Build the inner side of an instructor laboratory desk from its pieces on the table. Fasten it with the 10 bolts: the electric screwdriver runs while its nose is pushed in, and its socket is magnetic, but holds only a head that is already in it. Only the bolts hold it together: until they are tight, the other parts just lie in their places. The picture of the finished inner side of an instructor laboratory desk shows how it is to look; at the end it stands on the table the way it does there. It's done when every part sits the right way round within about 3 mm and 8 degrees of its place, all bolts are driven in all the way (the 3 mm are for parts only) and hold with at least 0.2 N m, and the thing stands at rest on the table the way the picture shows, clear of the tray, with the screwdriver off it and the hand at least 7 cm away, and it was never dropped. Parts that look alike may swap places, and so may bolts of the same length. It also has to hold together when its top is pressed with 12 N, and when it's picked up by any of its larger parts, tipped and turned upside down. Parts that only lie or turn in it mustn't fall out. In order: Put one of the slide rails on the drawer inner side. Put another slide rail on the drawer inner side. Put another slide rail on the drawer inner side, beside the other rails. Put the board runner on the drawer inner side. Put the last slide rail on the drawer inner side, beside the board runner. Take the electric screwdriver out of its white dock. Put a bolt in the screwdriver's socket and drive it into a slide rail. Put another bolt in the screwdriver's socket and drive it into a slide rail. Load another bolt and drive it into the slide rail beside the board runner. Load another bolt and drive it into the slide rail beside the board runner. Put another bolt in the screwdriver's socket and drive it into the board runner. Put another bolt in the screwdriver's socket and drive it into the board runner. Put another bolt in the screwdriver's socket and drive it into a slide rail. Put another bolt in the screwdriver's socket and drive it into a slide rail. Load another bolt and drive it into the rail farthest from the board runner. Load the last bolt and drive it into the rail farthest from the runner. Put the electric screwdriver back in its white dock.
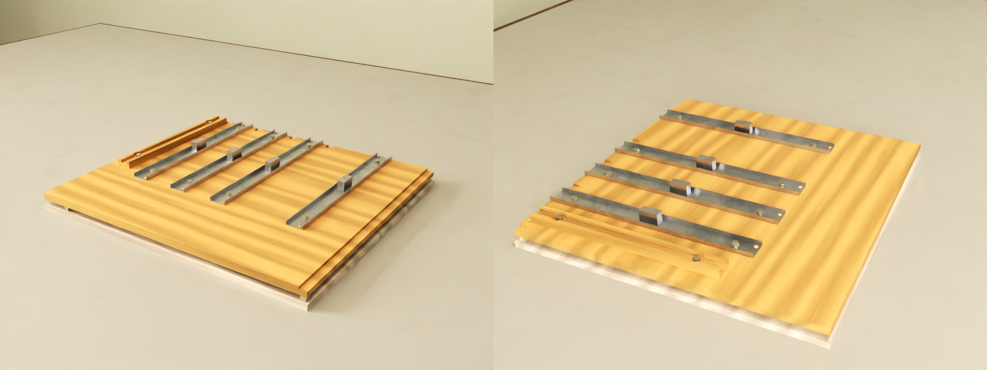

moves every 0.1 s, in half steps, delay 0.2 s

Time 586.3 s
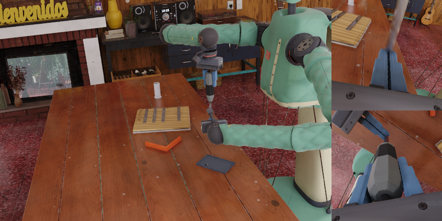C523 R540643658499600500416500554034e499603776 L539685657497514599600500503001e643646535

hold
L503498503500500500514
hold
R501494503
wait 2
L501496498
R501490503 L501496496
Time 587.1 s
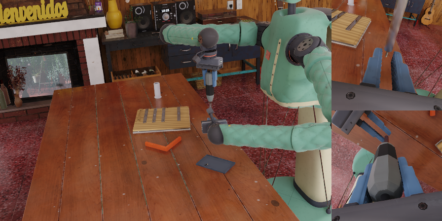C523 R540643658500600500416500554034e499603776 L539685657497514599600500503015e643647535

R501484509 L502498488497500503500
R499480515 L500500477492502506500
R493484532 L496508463480506516500
R485490550 L495520454467510529500e499474497
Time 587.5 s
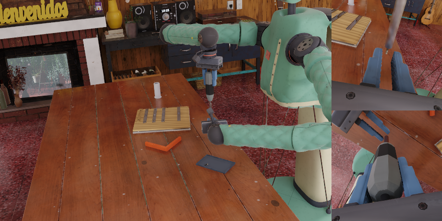C523 R540642658499600500416500554034e499603777 L539685656497514599600501503015e644646535

R478500569 L489534452451518542500
R475510584 L485546446437526552500
R472518592 L482554443430536554500
R473516590 L481550438429542552495
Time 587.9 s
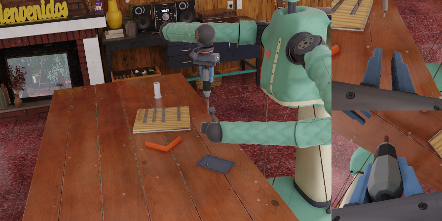C523 R537641668499600500416500554034e499602787 L538689646499536593598520493015e645640534

R474516588 L482552435427550547500
R474516588 L484550431424556541500e447494505
R473516590e520518594 L483546433426562531500
R475516591 L484540437431562523500
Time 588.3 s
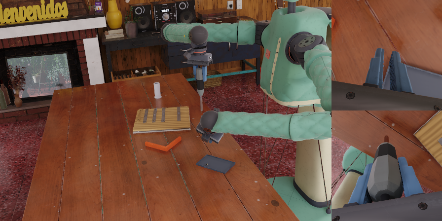C523 R530646687499600499416500554034e500608808 L534701633501578563576540449010e640637534

R475514591 L487532447440554515500
R475520591 L491526459451544508500
R474516588 L494514475469528504500
R472514588e539516588 L498508487483516500500
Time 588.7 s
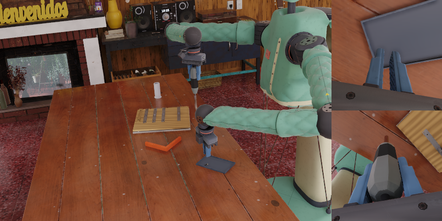C523 R524650707500600499416500554034e506612830 L530711619502599517537515408010e630636535

R474514586
R473516590 L502498501497502501500
R472518592
R472516588e552512577
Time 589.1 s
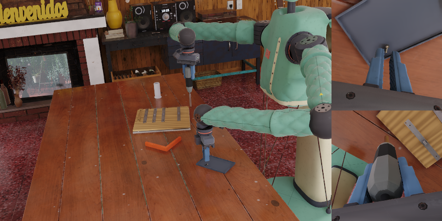C523 R518655725500600500416500554034e515615851 L529713615501600501523501403010e626636536

R472516588
R472516588
R471516589500502500500
R473518590e559506563
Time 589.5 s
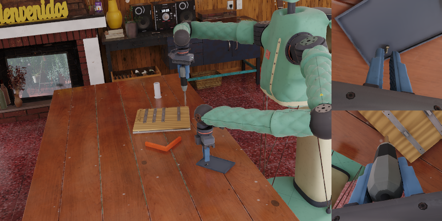C523 R511660744500600500416500554034e527618869 L529714615501600501523501403010e626637536

R474518586 Le490506503
R476516581
R480512565
R487518549 L504502501
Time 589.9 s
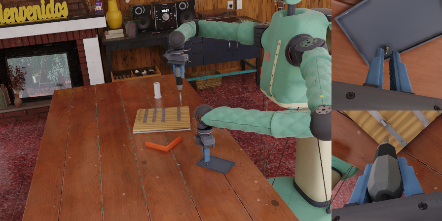C523 R505665763500600499416500555034e542619884 L529714616501600501523501403010e626638536

R493508527
R499504510
hold
R502496501
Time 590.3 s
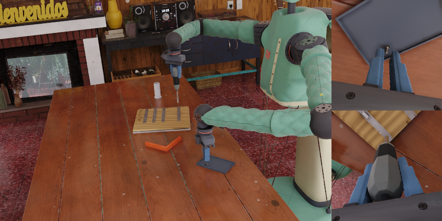C523 R502668774500600499416500555034e550620891 L529713616501600501523501403010e626637536

hold
hold
hold
hold
hold
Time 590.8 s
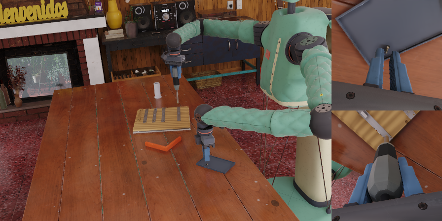C523 R501669775500600500416500555034e550620892 L529713616501600501523501403010e626637536

hold
hold
hold
hold
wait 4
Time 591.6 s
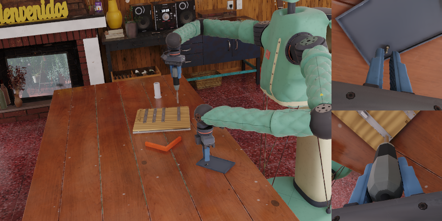C523 R501669775500600500416500555034e550620892 L529713616501600501523501403010e626637536

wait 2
R503498499
R504500499
R504502501
R504504501
R504508501
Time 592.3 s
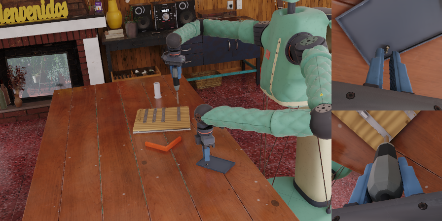C523 R502669774500600500416500555034e550620892 L529713616501600501523501403010e626637536

R504508501
R504506501
R504506501
R502504501
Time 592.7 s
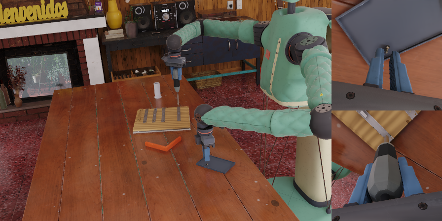C523 R502672775500600500416500555034e550621892 L529713616501600501523501403010e626637536

R502502501
R503500499
R503500499
hold
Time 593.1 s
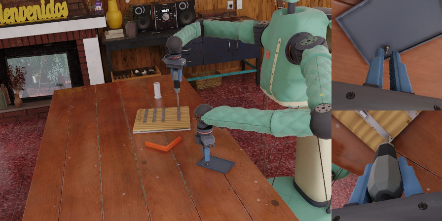C523 R502674775500600500416500555034e550622892 L529713616501600501523501403010e626637536

R502496501
R502496501
hold
hold
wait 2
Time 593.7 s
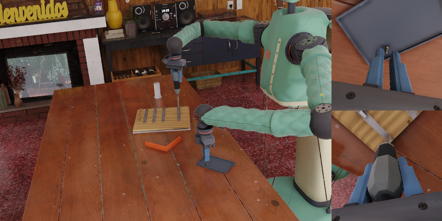C523 R502675775500600500416500555034e550622892 L529713616501600501523501403010e626637536

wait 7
R502496501
R502500501
R502504501
R502506501
R502504501
hold
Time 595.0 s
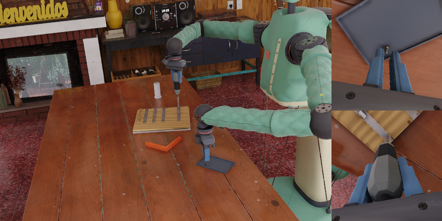C523 R502676775500600500416500555034e550622892 L529713616501600501523501403010e626637536

hold
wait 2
R502502501e494530492
R502504501 Le490504503
Re494514494
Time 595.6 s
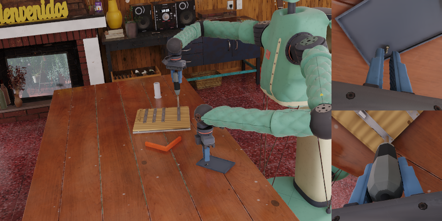C523 R502676775500600500416500555034e550622892 L529713616501600501523501403010e626637536

R502504501
hold
R504506499
hold
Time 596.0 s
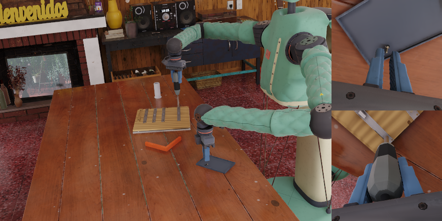C523 R502677775500600500416500555034e550626892 L529713616501600501523501403010e626637536

R502506501
hold
hold
hold
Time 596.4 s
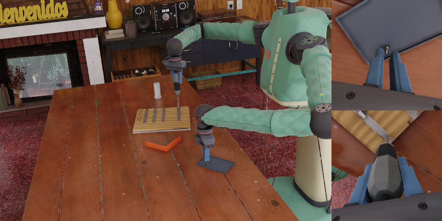C523 R502677775500600500416500555034e550626892 L529713616501600501523501403010e626637536

hold
R504506501
hold
hold
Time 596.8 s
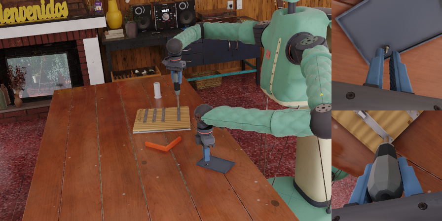C523 R502677775500600500416500555034e550626892 L529713616501600501523501403010e626637536

hold
hold
R502506501
hold
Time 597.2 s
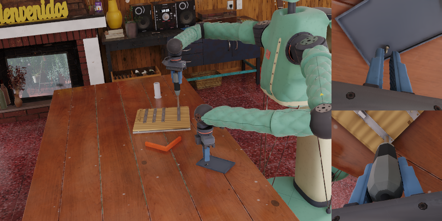C523 R502677775499600500416500555034e551626892 L529713616501600501523501403010e626637536

hold
hold
hold
hold
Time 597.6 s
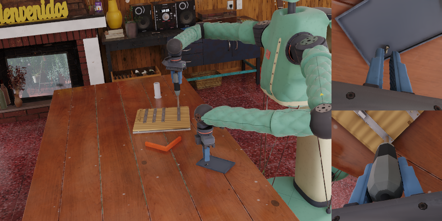C523 R502677775500600500416500555034e551626892 L529713616501600501523501403010e626637536

R502506501
hold
hold
hold
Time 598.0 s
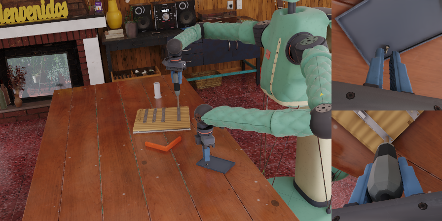C523 R502678775500600500416500555034e551626892 L529713616501600501523501403010e626637536

hold
R504506499
hold
hold
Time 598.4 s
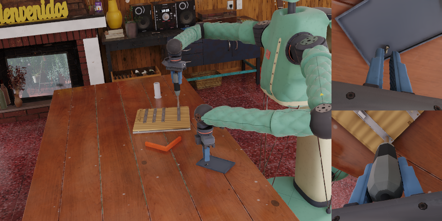C523 R502678775500600500416500555034e551626892 L529713616501600501523501403010e626637536

R502504501
hold
R502506501
hold
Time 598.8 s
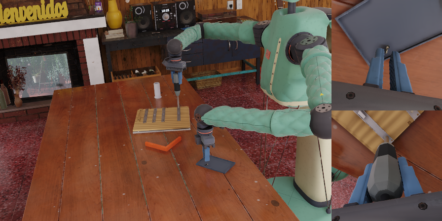C523 R502678775499600500416500555034e550626892 L529713616501600501523501403010e626637536

hold
hold
hold
hold
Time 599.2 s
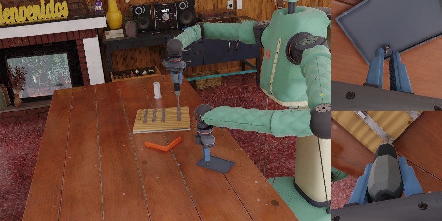C523 R502678775500600500416500555034e550626892 L529713616501600501523501403010e626637536

R504506501
hold
L502500501500498500500
L506504502500496500500
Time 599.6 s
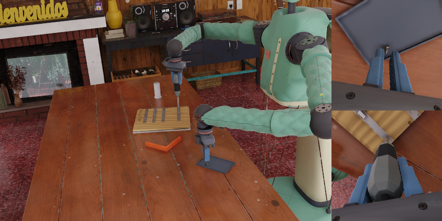C523 R502678775499600500416500555034e551626892 L529713616501600501523501403010e626637536

L508510503500494500500
L510516501500492500500
L508518501
L506516502500498500500
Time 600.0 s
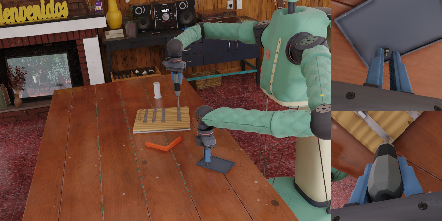C523 R502678775499600500416500555034e551626892 L530715616501600501526501404010e626637536

L502512501
L500508500
L500506500
L501504503
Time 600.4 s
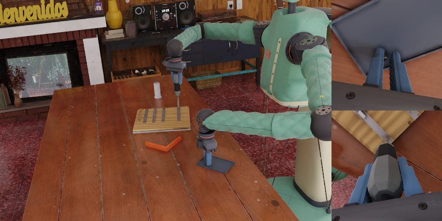C523 R502678775499600500416500555034e551626892 L530719616501600501528501404010e626639537

hold
hold
L500498500500500500496
hold
hold
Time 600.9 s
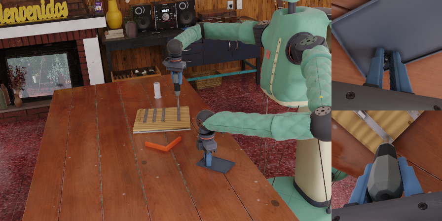C523 R502678775499600500416500555034e551626892 L530720616501600501528501404010e626639537

hold
hold
hold
L502496501500500500497
L502496501500500500505
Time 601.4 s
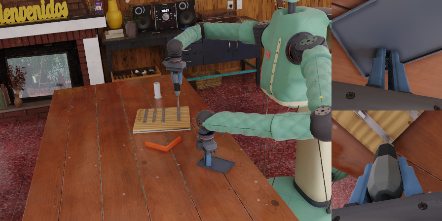C523 R502678775499600500416500555034e551626892 L530720616501600501528501404006e626639537

hold
L502498501
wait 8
L503498503
L504498506
L507496511
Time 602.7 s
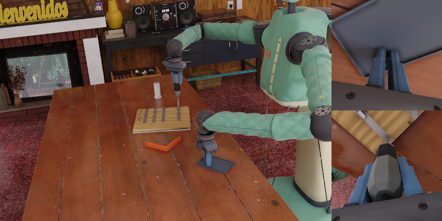C523 R502678775499600500416500555034e551626892 L530720616501600501528501404006e626639537

L511496512
L509498511
L507498509
hold
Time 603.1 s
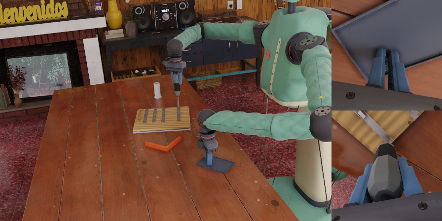C523 R502678775499600500416500555034e551626892 L532720618501600501528501404006e626640537

L503498503500500500515
L502498501500500500505
hold
L502496501
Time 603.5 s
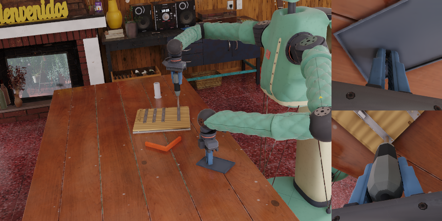C523 R502678775499600500416500555034e551626892 L532720619501600501528501404010e626640537

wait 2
L500498500
L498498499
L494498498
L492498499
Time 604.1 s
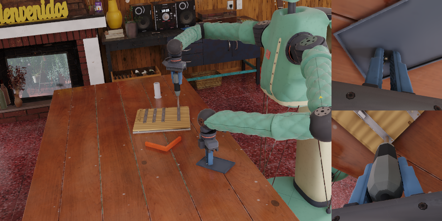C523 R502678775499600500416500555034e551626892 L532720618501600501528501404011e626640537

L490498499
L491500497
L491500497
L492500497
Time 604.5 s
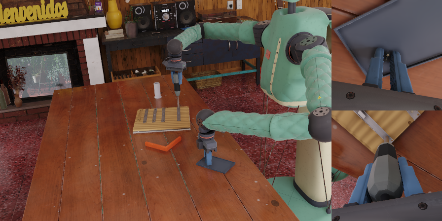C523 R502678775499600500416500555034e551626892 L530720618501600501528501404011e625640537

L494500498
hold
hold
L500500500500500500489
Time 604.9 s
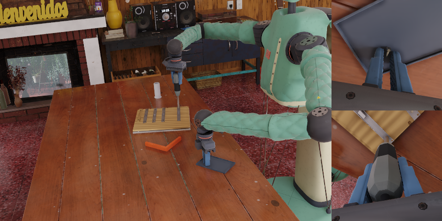C523 R502678775499600499416500555034e551626892 L529720618501600501528501404011e624640537

hold
hold
R502506501
hold
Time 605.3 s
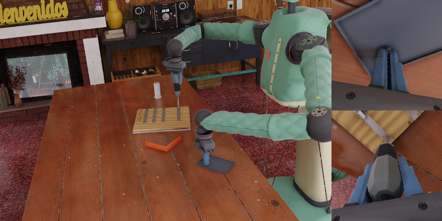C523 R502678775499600499416500555034e551626892 L528720617501600501528501404002e624640537

hold
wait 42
R503500499 L502496501
R503494499 L502492501
R502482501 L500484500
